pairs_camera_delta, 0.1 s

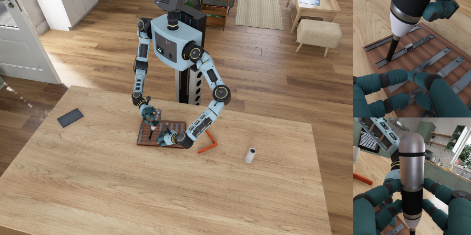R -123 17 1297, 56 61 -56, -77 13 -62, 26, tips 18 -21 130, 19 21 131, -19 21 131, -19 -21 130. L -90 110 1351, -61 -5 79, 66 -58 47, 0, tips 1 0 132, 19 -13 105, -19 -13 106, -19 13 106. Base. Camera 1166, -1 -64 -77

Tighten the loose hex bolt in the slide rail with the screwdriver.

R: position x=+5 y=-12 z=-8 rotation rx=-0.7 ry=-0.8 rz=+0.4 grip=-15 thumb thumb_x=+0 thumb_y=+20 thumb_z=-8 index index_x=+0 index_y=-33 index_z=-18 middle middle_x=+0 middle_y=-34 middle_z=-18 ring ring_x=+0 ring_y=+32 ring_z=-15 | L: position x=+0 y=+0 z=+0 thumb thumb_x=+0 thumb_y=+0 thumb_z=+0 index index_x=+0 index_y=+0 index_z=+0 middle middle_x=+0 middle_y=+0 middle_z=+0 ring ring_x=+0 ring_y=+0 ring_z=+0 | base forward=+0 left=+0 turn_left=+0.0
